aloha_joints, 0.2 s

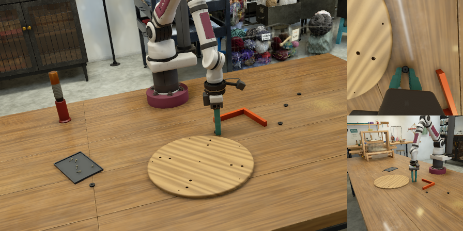R joints -14 40 117 -6 27 115, 343 88 12, 0 1 -100, -95 32 0, 16. Camera 1395 -280 634, -88 19 -45, 25 96 -10
[-0.250, 0.698, 2.038, -0.109, 0.464, 2.008, 0.20]

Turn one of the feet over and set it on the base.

[-0.254, 0.702, 2.033, -0.120, 0.469, 2.020, 0.38]
